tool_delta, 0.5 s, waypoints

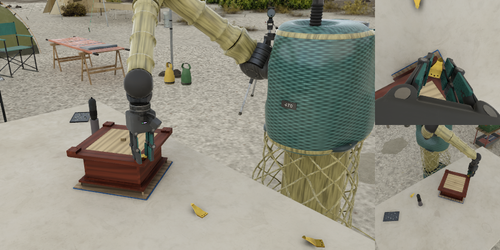R -147 493 984, 0 100 0, -88 0 -48, 28. Base. Camera 661, 0 37 93, 100 1 0

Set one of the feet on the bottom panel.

R500500502500500500515 B500500500
